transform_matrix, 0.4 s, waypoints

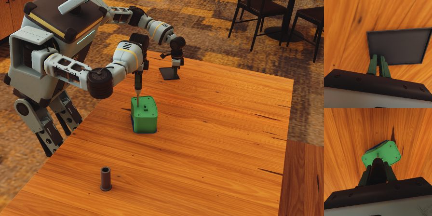R 428 -13 992, 0 1 -100, -23 97 1, 34. L 464 510 775, 0 0 -100, -27 96 0, 9. Base. Camera 998 -1535 1923, -24 80 -55, 95 32 6
right matrix: -0.973 -0.229 0.004 0.428 -0.229 0.973 0.014 -0.013 -0.007 0.012 -1.000 0.992; gripper: 0.034
left matrix: -0.962 -0.272 -0.001 0.464 -0.272 0.962 0.000 0.510 0.001 0.000 -1.000 0.775; gripper: 0.009
base: 0.000 0.000 0.000

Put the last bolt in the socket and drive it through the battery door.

right matrix: -0.974 -0.228 0.011 0.428 -0.228 0.974 -0.005 -0.015 -0.010 -0.008 -1.000 0.987; gripper: 0.000
left matrix: -0.962 -0.272 -0.001 0.464 -0.272 0.962 0.000 0.510 0.001 0.001 -1.000 0.774; gripper: 0.000
